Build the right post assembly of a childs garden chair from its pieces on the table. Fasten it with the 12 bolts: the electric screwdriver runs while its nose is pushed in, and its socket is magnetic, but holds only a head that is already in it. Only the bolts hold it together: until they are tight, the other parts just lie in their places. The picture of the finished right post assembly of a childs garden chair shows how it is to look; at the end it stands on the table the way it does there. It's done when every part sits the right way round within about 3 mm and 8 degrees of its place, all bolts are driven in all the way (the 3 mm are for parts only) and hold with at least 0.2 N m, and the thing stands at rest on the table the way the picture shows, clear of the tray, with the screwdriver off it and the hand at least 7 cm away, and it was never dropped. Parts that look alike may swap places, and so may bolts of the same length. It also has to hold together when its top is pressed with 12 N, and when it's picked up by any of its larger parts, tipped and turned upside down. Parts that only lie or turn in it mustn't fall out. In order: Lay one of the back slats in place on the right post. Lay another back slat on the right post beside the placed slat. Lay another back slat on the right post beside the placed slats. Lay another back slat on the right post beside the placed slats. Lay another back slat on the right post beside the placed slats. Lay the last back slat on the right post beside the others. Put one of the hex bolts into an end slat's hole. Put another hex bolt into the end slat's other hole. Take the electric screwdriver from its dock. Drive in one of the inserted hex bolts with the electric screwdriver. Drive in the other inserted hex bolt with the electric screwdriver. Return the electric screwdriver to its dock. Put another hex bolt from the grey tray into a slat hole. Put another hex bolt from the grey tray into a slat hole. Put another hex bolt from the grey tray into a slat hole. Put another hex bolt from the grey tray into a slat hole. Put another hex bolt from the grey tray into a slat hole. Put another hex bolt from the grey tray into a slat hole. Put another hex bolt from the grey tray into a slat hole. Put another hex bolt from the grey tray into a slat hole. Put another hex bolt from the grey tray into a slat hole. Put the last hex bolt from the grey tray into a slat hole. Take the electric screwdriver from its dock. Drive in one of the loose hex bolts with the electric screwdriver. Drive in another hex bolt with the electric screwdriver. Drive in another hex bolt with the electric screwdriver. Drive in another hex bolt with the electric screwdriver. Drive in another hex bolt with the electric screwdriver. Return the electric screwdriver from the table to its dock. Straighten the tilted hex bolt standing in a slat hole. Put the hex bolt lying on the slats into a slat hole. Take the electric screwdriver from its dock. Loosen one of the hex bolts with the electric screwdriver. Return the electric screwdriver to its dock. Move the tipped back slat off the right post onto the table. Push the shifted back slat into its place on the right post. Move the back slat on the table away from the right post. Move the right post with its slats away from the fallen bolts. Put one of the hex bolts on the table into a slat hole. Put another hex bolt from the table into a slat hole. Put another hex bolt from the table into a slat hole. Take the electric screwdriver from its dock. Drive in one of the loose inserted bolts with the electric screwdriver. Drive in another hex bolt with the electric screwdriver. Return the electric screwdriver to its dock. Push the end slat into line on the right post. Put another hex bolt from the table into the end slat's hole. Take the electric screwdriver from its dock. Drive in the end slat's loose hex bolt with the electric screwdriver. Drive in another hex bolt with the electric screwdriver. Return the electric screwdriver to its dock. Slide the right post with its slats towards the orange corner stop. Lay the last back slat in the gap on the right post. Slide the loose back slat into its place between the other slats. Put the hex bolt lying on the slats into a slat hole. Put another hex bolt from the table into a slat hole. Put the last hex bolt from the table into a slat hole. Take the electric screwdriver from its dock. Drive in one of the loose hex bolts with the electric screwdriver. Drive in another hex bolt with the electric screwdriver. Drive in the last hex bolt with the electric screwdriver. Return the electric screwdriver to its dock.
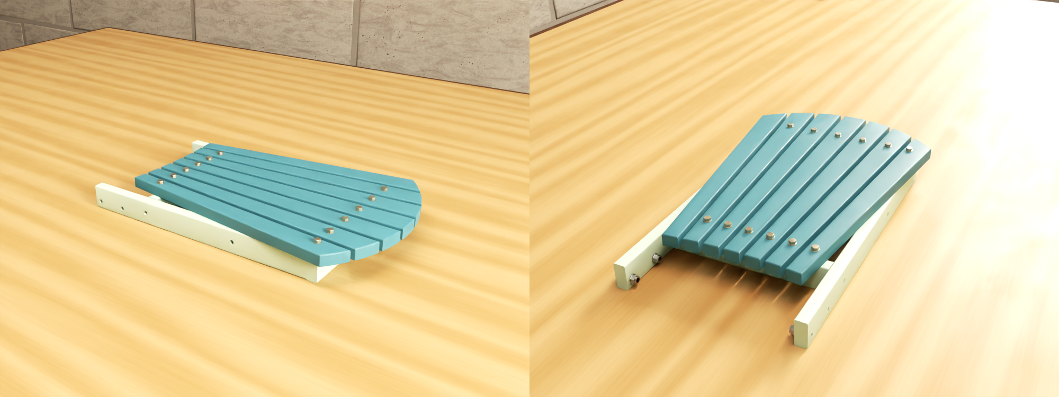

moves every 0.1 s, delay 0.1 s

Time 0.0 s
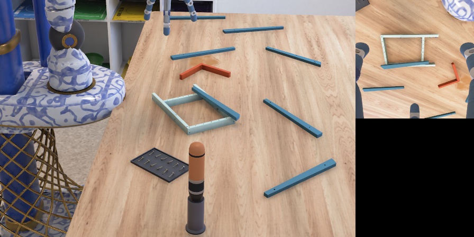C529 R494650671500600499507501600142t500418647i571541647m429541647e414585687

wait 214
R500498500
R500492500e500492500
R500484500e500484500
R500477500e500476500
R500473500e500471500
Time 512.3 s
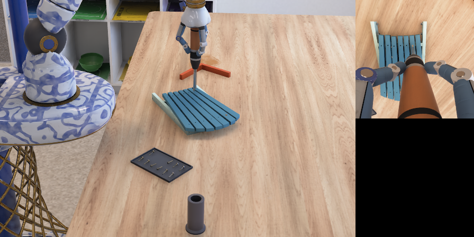C529 R515680689502600506600499493029t500477646i520512646m483510645e457577644

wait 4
Ri473482482
hold
hold
Rm526487483
hold
hold
Rt500523489m525486483
hold
hold
hold
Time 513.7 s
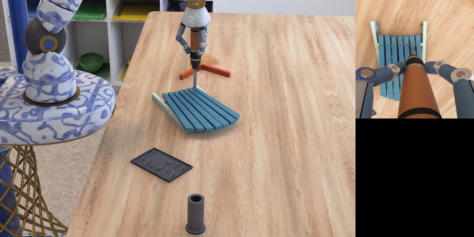C529 R515680689501600506600499493029t500477646i520512646m483511645e457577644

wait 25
Ri473481482
hold
hold
Ri473482482
hold
hold
hold
hold
hold
R500497499
R500496499
R500495499
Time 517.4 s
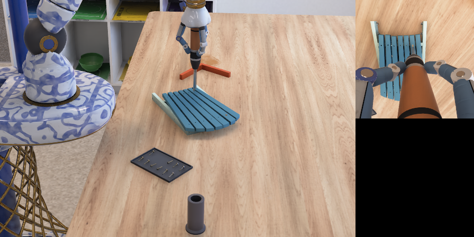C529 R515680688501600506600499493029t500477646i520512646m483511645e457576643

R499495500
hold
hold
R500498500
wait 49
R499501502
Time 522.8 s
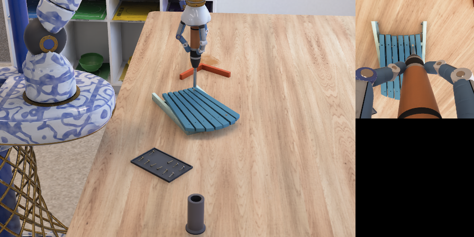C529 R515679688501600506600499493029t500477646i520512646m483511645e456576643

R499503505
R499504505
R499503503
R499501501
R499500501
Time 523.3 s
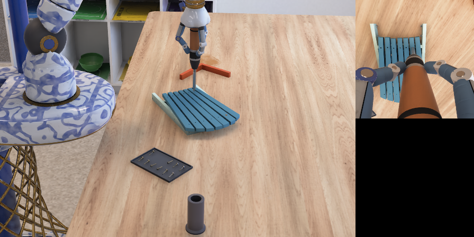C529 R515681690501600506600499493029t500477646i520512646m483511645e457577645

R499500500
hold
R500499499
hold
R500499500
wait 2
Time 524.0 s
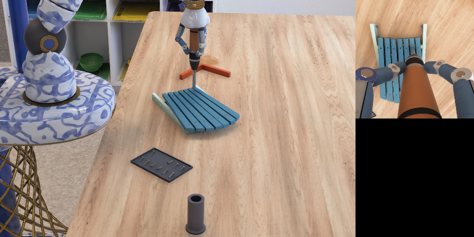C529 R514682690501600506600499493029t500477646i520512646m483511645e457577645

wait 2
R500501500
R500504500
R500505500
R500505500
R500505500
R500504500
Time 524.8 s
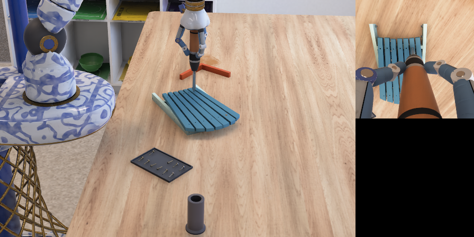C529 R514683690501600506600499493029t500477646i520512646m483511645e458578645

R500505500i472483482
R500505500
R500506500
R500506500
R500506500
